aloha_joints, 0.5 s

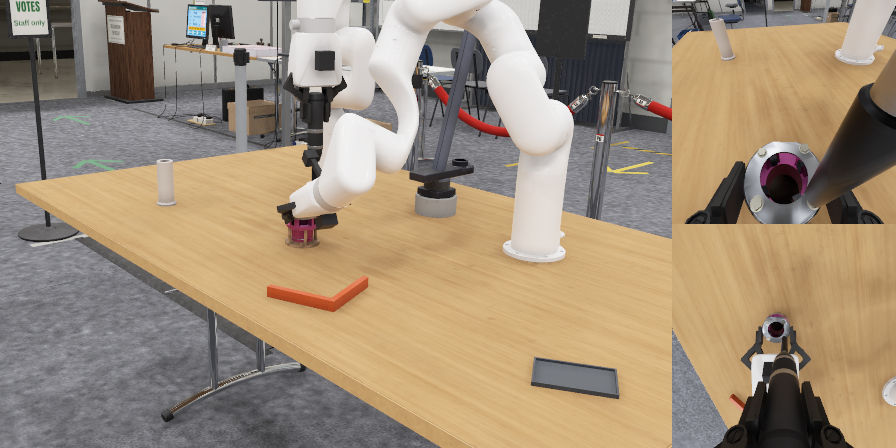R joints 16 0 30 108 0 72 152, 390 15 283, 0 0 -100, -96 28 0, 32. L joints -114 -32 131 130 92 81 30, 407 6 70, -23 -83 -50, -96 27 0, 67. Camera 1348 1200 510, -62 -73 -29, -76 65 2
[-1.985, -0.555, 2.295, 2.276, 1.604, 1.416, 0.526, 0.76, 0.277, -0.006, 0.528, 1.889, 0.000, 1.255, 2.654, 0.36]

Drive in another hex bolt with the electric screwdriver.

[-1.983, -0.554, 2.295, 2.278, 1.606, 1.413, 0.522, 0.56, 0.279, 0.002, 0.530, 1.896, -0.004, 1.240, 2.659, 0.00]
